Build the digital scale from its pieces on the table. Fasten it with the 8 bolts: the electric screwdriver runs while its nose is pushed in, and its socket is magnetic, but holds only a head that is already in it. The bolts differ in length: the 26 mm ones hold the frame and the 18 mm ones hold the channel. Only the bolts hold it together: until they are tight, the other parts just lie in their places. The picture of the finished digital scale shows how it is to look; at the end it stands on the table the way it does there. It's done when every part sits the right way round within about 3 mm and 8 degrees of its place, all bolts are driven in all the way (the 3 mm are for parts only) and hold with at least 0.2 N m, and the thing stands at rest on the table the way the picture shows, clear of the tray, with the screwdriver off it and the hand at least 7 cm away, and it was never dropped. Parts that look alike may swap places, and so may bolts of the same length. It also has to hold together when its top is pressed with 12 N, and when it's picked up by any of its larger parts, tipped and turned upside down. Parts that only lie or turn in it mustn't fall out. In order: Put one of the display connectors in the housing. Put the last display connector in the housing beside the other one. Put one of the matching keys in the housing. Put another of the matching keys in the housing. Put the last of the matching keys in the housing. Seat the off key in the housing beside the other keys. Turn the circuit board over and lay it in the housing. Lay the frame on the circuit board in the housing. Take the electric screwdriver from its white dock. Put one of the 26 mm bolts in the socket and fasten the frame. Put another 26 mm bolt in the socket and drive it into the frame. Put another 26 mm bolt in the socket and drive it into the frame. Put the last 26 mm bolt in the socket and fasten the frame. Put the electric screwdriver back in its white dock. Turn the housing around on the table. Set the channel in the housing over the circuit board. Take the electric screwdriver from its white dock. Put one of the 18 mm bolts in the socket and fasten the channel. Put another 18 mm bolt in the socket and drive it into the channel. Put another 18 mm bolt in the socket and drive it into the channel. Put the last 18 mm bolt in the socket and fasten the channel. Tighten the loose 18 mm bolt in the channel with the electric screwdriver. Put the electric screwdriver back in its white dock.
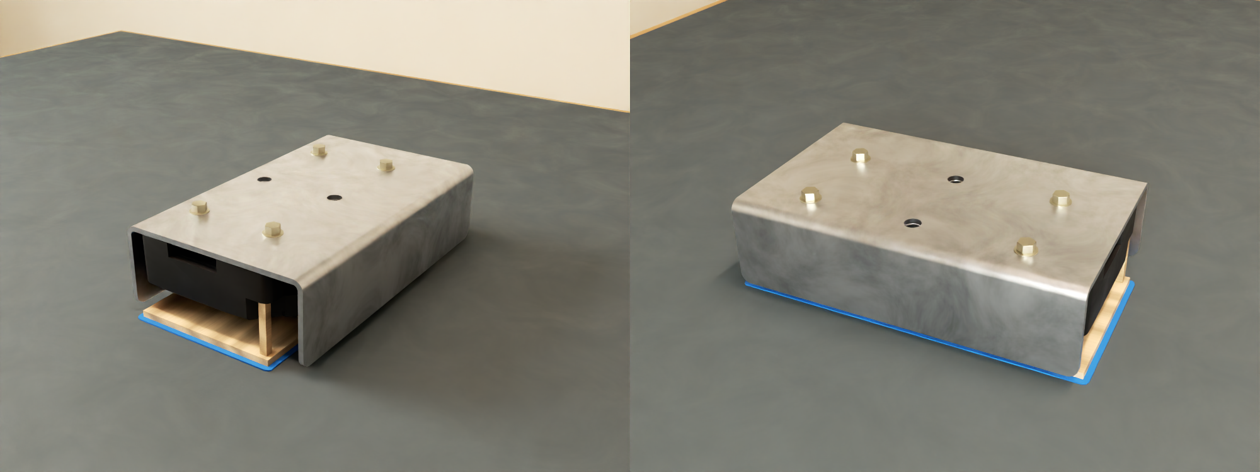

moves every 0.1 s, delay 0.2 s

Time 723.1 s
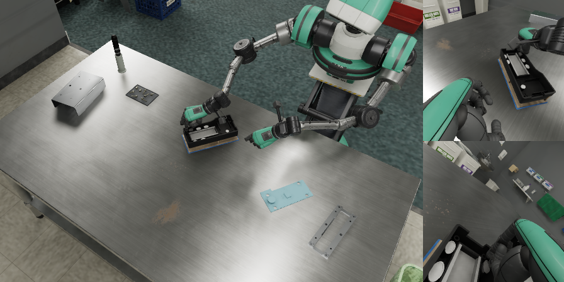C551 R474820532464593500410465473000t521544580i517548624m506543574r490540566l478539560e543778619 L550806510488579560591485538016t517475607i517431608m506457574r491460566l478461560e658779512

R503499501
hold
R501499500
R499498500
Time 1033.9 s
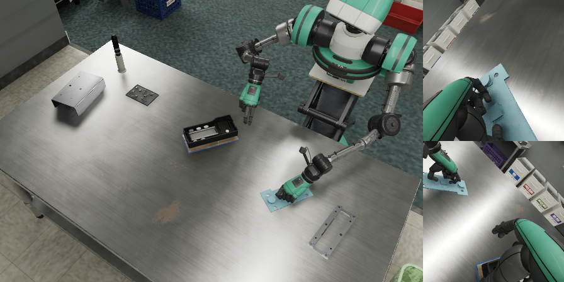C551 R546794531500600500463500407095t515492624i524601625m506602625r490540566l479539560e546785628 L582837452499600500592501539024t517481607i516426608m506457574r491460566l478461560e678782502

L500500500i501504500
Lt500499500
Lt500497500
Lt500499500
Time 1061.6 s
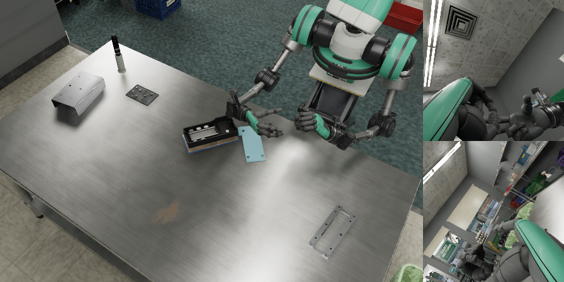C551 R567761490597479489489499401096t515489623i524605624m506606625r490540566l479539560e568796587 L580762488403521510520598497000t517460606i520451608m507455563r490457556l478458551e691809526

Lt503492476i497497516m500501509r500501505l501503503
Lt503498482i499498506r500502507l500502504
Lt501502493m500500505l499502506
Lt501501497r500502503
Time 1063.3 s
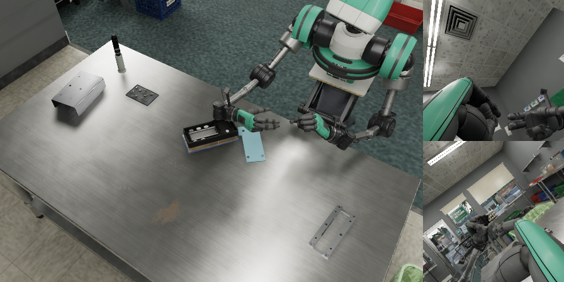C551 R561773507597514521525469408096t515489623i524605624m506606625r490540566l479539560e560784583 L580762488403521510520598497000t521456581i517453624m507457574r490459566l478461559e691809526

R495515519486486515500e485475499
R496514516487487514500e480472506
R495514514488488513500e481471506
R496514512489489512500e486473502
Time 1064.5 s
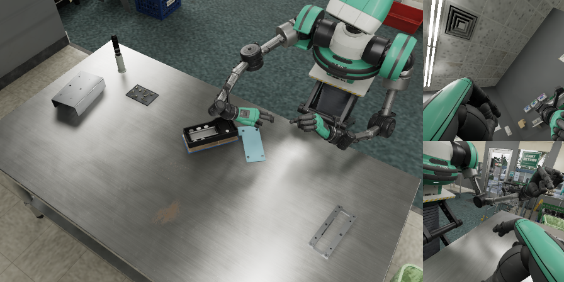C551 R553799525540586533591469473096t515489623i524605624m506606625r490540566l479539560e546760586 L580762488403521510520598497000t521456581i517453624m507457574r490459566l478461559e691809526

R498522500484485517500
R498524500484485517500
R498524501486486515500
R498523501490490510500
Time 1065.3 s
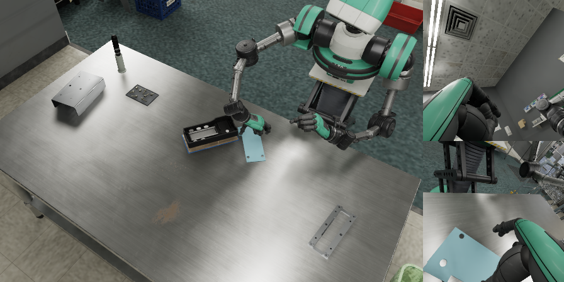C551 R550818524499600507599500511096t515489623i524605624m506606625r490540566l479539560e543762595 L580762488403521510520598497000t521456581i517453624m507457574r490459566l478461559e691809526

hold
hold
R500500500
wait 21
R500504500e500498500
R499513500
R499519499
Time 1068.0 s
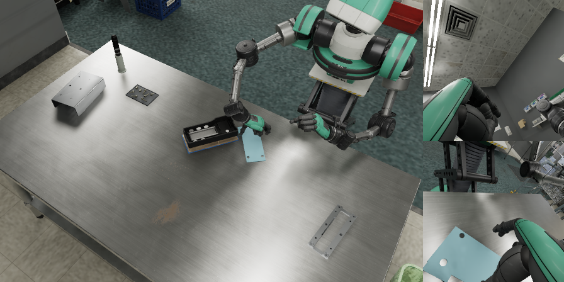C551 R550818524499600507599500510096t515489623i524605624m506606625r490540566l479539560e543762594 L580762488403521510520598497000t521456581i517453624m507457574r490459566l478461559e691809526

R500521498
R500519499
R500517500
R500514500
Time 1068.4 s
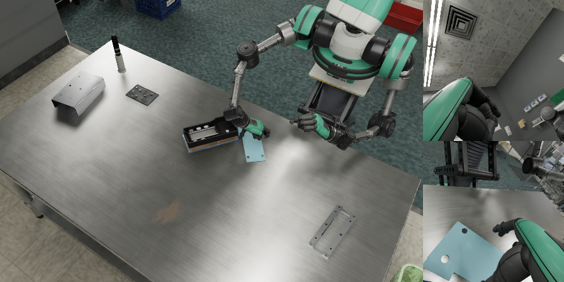C551 R549826524499600507599500510096t515489623i524605624m506606625r490540566l479539560e544765593 L580762488403521510520598497000t521456581i517453624m507457574r490459566l478461559e691809526

R500513501
R499510501
hold
R500500500
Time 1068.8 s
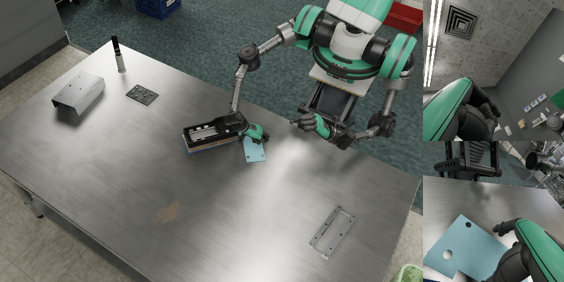C551 R549832524499600507599500510096t515489623i524605624m506606625r490540566l479539560e546768592 L580762488403521510520598497000t521456581i517453624m507457574r490459566l478461559e691809526

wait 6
Rt500505501i500495501m500497500
Ri500494501m500495500
Rm500494500
Rt500505501m500498500
Rt501510502i500496501m500497501r500500498l500500498
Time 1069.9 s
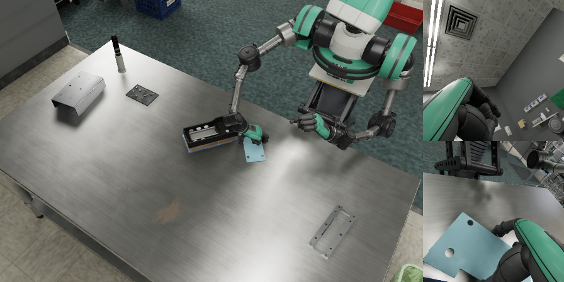C551 R549833524499600507599500510092t515494624i524600625m506602625r490540566l479539560e546768592 L580762488403521510520598497000t521456581i517453624m507457574r490459566l478461559e691809526

Rt501515502i500493502m500495501r500500497l500500497
Rt501517501i499491501m500492500r500500497l501500497
Rr500500497l501501497
Ri499491501m500494500r500500497
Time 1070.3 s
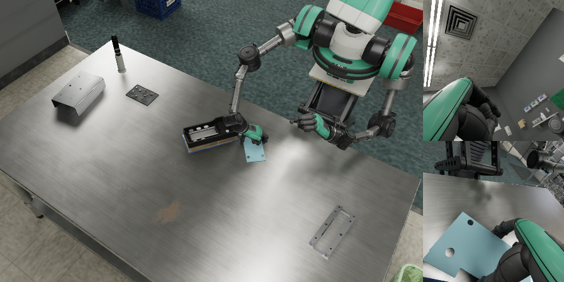C551 R549833524499600507599500510083t515500626i524598626m506598626r490540564l479539557e546768592 L580762488403521510520598497000t521456581i517453624m507457574r490459566l478461559e691809526

Rt500515500m500494500r500500497l500500498
Ri500491501r500500497l500500498
Rl500500498
Rr500501497l500501498
Rl500501498
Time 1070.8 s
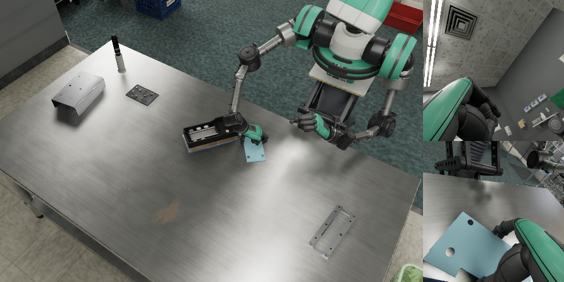C551 R549833524499600507599500510082t515501625i524597626m506597625r490540559l479540553e546768592 L580762488403521510520598497000t521456581i517453624m507457574r490459566l478461559e691809526

hold
Rr500501499l500501499
hold
Rr500502499
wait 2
Rr499501500
hold
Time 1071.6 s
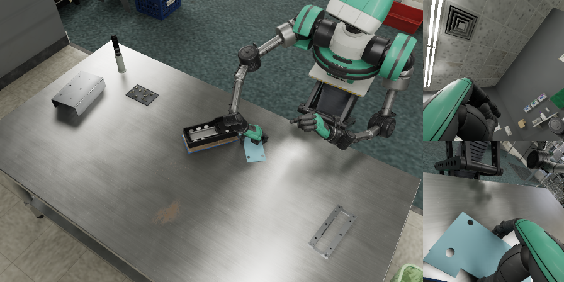C551 R549833524499600507599500510082t515500625i524597626m506597625r490543556l478542551e546768592 L580762488403521510520598497000t521456581i517453624m507457574r490459566l478461559e691809526

hold
hold
hold
hold
Rt501515501
hold
hold
Ri499492501
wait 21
R500493500 L503502499498502499500
R499482501 L508506497496505498500
R500474501 L514512496494509496500
R500471500e494487504 L520517495492513494500
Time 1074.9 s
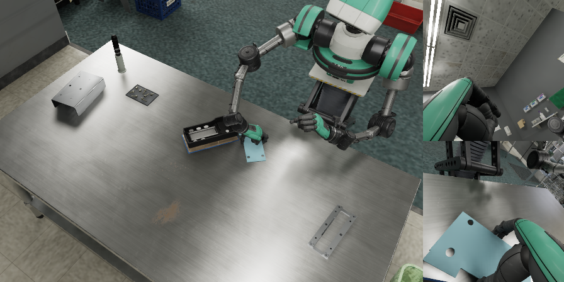C551 R549831524499600507599500510082t515501625i523597626m506597625r490543556l478542551e545766593 L580763488403522511521598494000t521456581i517453624m507457574r490459566l478461559e692809525

R501471499 L522520495490516493500
R501471500 L522521495489516493500
R500470498500503499500 L519521498487516494500
R499468495501506499500 L515521503485515495500
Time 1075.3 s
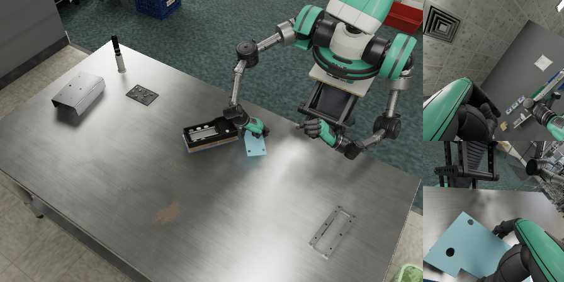C551 R549819524499600507599500510082t515501625i523597626m506597625r490543556l478542551e542761594 L589771487409533527527594477000t521456581i517453624m507457574r490459566l478461559e696804517

R497464489502513499500 L510521508484514497500
R494458482502521498500e500482494 L508522510483513498500
R494457478503526498500 L506521511482511499500
R497460477503527498500 L504517513481508501500
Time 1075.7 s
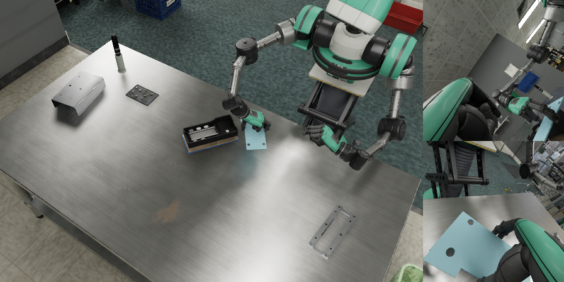C551 R548804520502600508600499495082t515501625i523597626m506597625r490543556l478542551e542756593 L595781489418545536525584451000t521456581i517453624m507457574r490459566l478461559e695800512

R499470477503528498500 L501517515481505503500
R500478477503528499500 L498515516481503506500
R503488479503528498500 L496514517481502507500e509505504
R506497480502528498500e496498509 L496513516480501507500
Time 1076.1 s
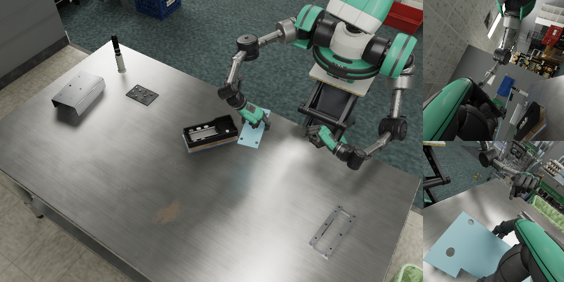C551 R547788510509599511589497455082t515501625i523597626m506597625r490543556l478542551e542751591 L596790495421553530517567427000t521456581i517453624m507457574r490459566l478461559e696800513

R509506482502528499500 L497513515480500508500
R512514483502528499500 L497512516481500508500
R513524485503527498500 L492512514483500507500
R514531487502526498500t502515501 L485511510485500506500
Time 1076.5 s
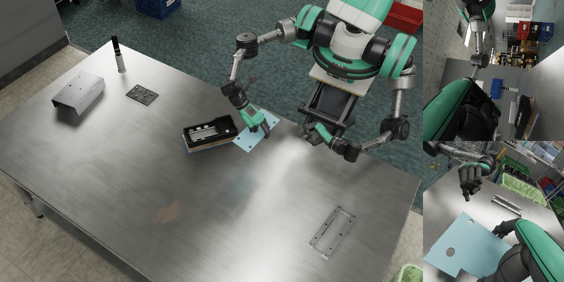C551 R550788501516598511563498422082t515501625i523597626m506597625r490543556l478542551e541751595 L594796501415550515510543410000t521456581i517453624m507457574r490459566l478461559e701802516

R511532491501520499500 L482508504489500504500
R506529496501511499500e498507506 L483503499495500502500
R503520499500504500500t500515501i500492502 L489500498
Ri500492501m499494500
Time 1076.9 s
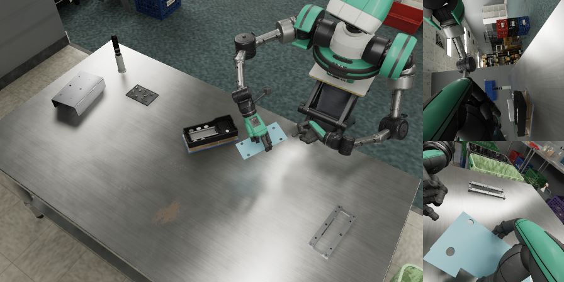C551 R556800496522597508533500406082t516501625i523597626m506597625r490543556l478542551e540755598 L588800504411546505507525403000t521456581i517453624m507457574r490459566l478461559e697803517

L500498500
hold
R500500501
hold
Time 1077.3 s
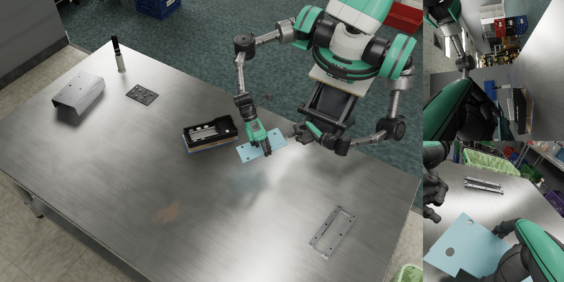C551 R556804496522597507532500405082t515501625i524597626m506597625r490543556l478542551e540756598 L586800503411546505507525403000t521456581i517453624m507457574r490459566l478461559e696803516

hold
B500494500
B500484500
B500474500
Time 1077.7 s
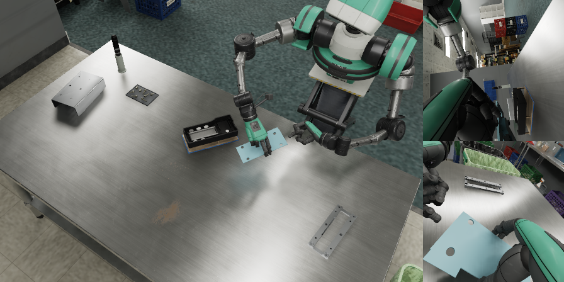C551 R556804496522597507532500405081t515501625i524597625m505597625r490543556l478542551e539756599 L586800503411546505507525403000t521456581i517453624m507457574r490459566l478461559e696803517

B500464500
B500455501
Rt500515500m500494500 B500449501
B500445500
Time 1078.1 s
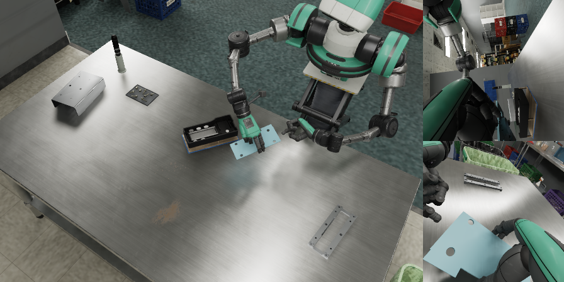C551 R545804503522597507532500405081t515501625i524597625m505597625r490543556l478542551e526756607 L575800511411546505507525404000t521456581i517453624m507457574r490459566l478461559e683803525

B500442500
Rt500515501 B500442501
B500444501
B499449500
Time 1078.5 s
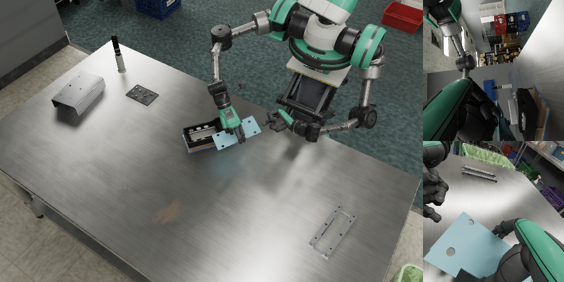C551 R525804517522597507532500405081t515501625i524597625m506597625r490543556l478542551e506756621 L554800524411546505507525403000t521456581i517453624m507457574r490459566l478461559e662803539

B499456500
B500464500
B500473500
B500485500
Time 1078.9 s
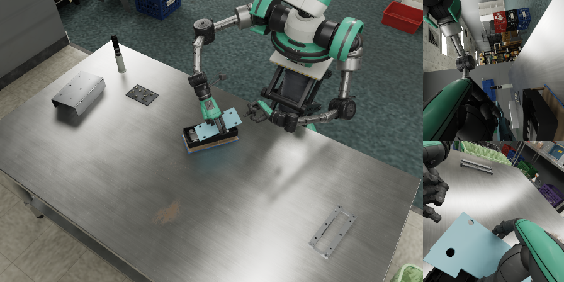C551 R507804529522597507532499405081t515501625i524597625m506597625r490543556l478542551e489756632 L537800536411546505508525403000t521456581i517453624m507457574r490459566l478461559e646803550

hold
L503499498
hold
hold
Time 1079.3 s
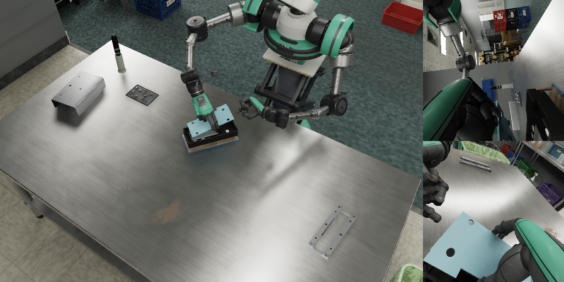C551 R502804531522597507532500405081t514501625i524597625m506597625r490543556l478542551e486756634 L532800539411546505508525403000t521456581i517453624m507457574r490459566l478461559e643803552

Rm501494501
hold
hold
hold
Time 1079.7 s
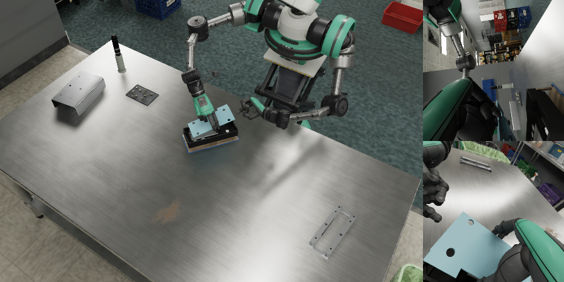C551 R502804531522597507532500405082t514501625i524597625m506598626r490543556l478542551e486756634 L532800539411546505508525403000t521456581i517453624m507457574r490459566l478461559e643803552

hold
Rt501515501
hold
hold
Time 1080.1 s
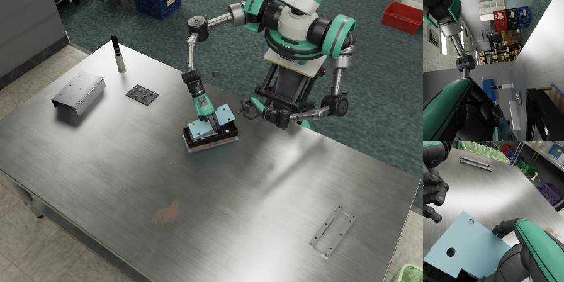C551 R503804531522597507532500405081t514501625i524597625m507598626r490543556l478542551e486756634 L532800539411546505508525404000t521456581i517453624m507457574r490459566l478461559e643803552

Rm499494500
hold
Rt502515501
hold
hold
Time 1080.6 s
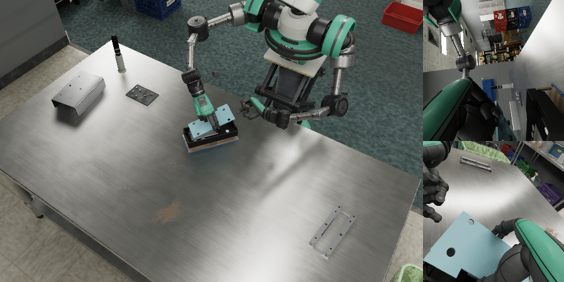C551 R503804531522597507532500405081t515501625i524597625m506598626r490543556l478542551e486756634 L532800539411546505508525403000t521456581i517453624m507457574r490459566l478461559e643803552

Rt501515501
Rt500515501
hold
hold
hold
hold
hold
Rm500494500
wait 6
Ri499491502
hold
hold
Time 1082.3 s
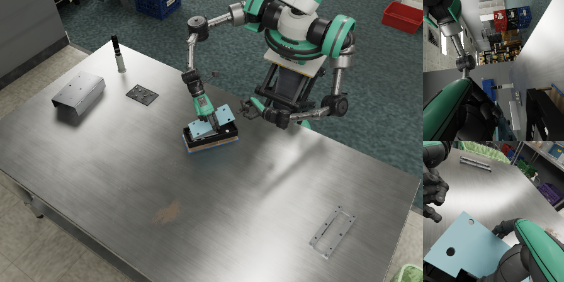C551 R503804531522597507532500405081t515501625i524597625m506597626r490543556l478542551e486756634 L532800539411546505508525403000t521456581i517453624m507457574r490459566l478461559e643803552

hold
hold
Ri500492501
hold
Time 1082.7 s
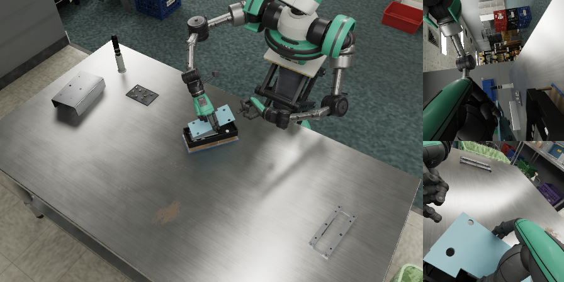C551 R503804531522597507532500405081t515501625i523597626m506597626r490543556l478542551e486756634 L532800539411546505508525403000t521456581i517453624m507457574r490459566l478461559e643803552

hold
hold
hold
hold
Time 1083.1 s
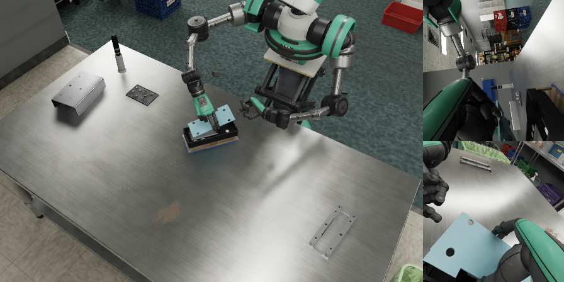C551 R503804531522597507532500405081t515501625i524597626m506597626r490543556l478542551e486756634 L532800539411546505508525403000t521456581i517453624m507457574r490459566l478461559e643803552

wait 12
R500502501501500502500 L500500500
R500508501502500505500 L500501500
R500513501502501507500 L499503500
R499512501502501506500 L499504500
R499510502 L498504500
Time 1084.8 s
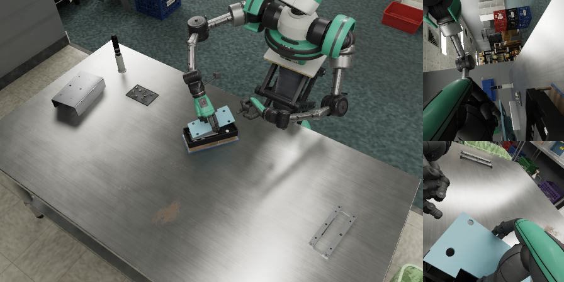C551 R502808532516598509531504405081t515501625i524597626m506597626r490543556l478542551e486756633 L532800538411546505508525404000t521456581i517453624m507457574r490459566l478461559e643803552

R500509501500500502500 L498505500
R501508501500500501500 L498507500
R501504499 L498508500
R501501498 L498508500500501500500
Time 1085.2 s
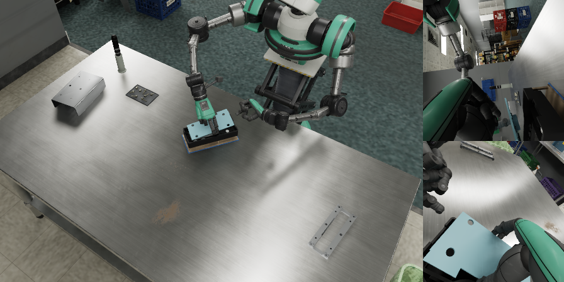C551 R502812532512599510531506405081t515501625i524597626m506597626r490543556l478542551e486757633 L531803538411546505508525404000t521456581i517453624m507457574r490459566l478461559e642804552

R501500498 L498509499
R500501499 L497509499
R500502501498500499500 L497509500
R500502502497500499500 L498509500
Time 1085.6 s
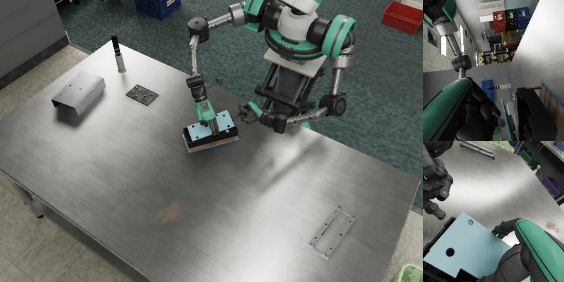C551 R502813531512599510531506405081t515501625i524597626m506597626r490543556l478542551e487757632 L530807538411546506507525403000t521456581i517453624m507457574r490459566l478461559e641804553

R500502502496500499500 L498508501
R500502502497500499500 L499507500
R500503502498500499500m501494500 L499506499
R500503501498500499500 L499505499
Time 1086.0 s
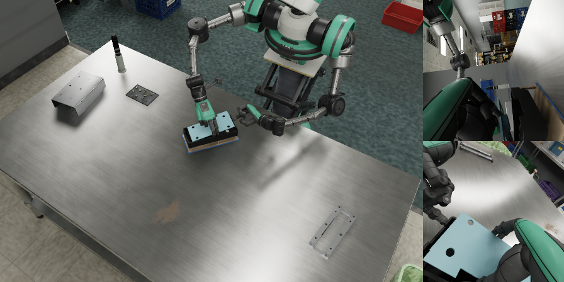C551 R502814532514599506531501405081t515501625i524597626m506597626r490543556l478542551e486759635 L529811538411546506507525403000t521456581i517453624m507457574r490459566l478461559e640805554

R499502501 L499504499
R499502501 L499503500
L499502500499501500500
Rm499494500 L499502500
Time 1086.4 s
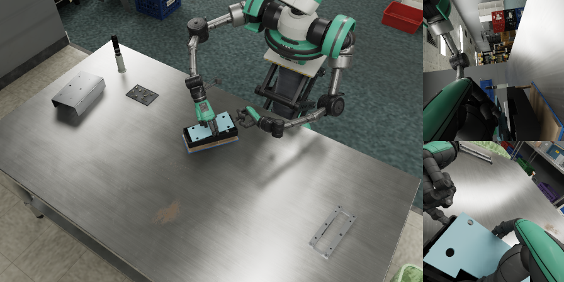C551 R502815532515599504531499405081t515501625i524597626m507597626r490543556l478542551e486760636 L529813538411546506507525403000t521456581i517453624m507457574r490459566l478461559e639805554

R500500500 L499500500500500500500
hold
hold
hold
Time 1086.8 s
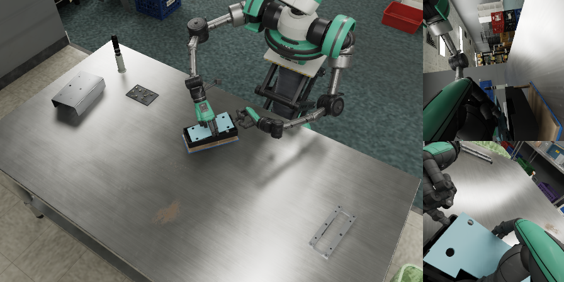C551 R502816532515599504531499405081t515501625i524597626m506597626r490543556l478542551e486760636 L528813538411546506506525403000t521456581i517453624m507457574r490459566l478461559e639805554

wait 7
Ri499492501
hold
Rt500516501
hold
hold
hold
hold
hold
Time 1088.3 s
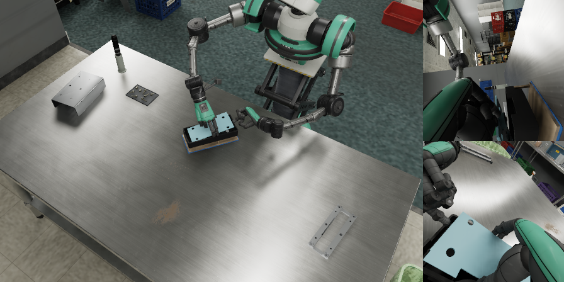C551 R502816532515599504531499405081t515501625i523597626m506598626r490543556l478542551e486760636 L528813538411546506506525403000t521456581i517453624m507457574r490459566l478461559e639805554

hold
hold
Rt501515501
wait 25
Rt502516501
hold
hold
Rt500515500
hold
hold
hold
hold
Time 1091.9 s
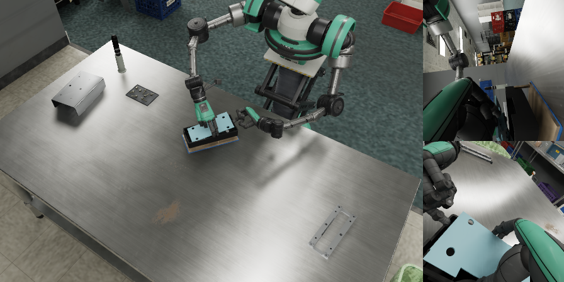C551 R502816532515599504531499405081t515501625i523597626m506598626r490543556l478542551e486760636 L528813538411546506506525403000t521456581i517453624m507457574r490459566l478461559e639805554

hold
hold
hold
hold
hold
hold
hold
hold
hold
Ri500492501
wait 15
Rt500516501
hold
R500499501502499498500
R499499501503499495500
hold
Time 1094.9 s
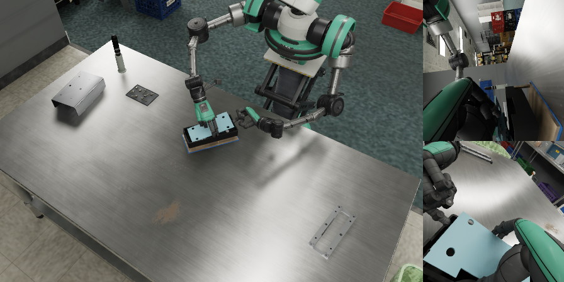C551 R502816532515599504531499405081t515501625i524597626m506598626r490543556l478542551e486760635 L528813538411546506506525403000t521456581i517453624m507457574r490459566l478461559e639805554

hold
L501500501
hold
hold
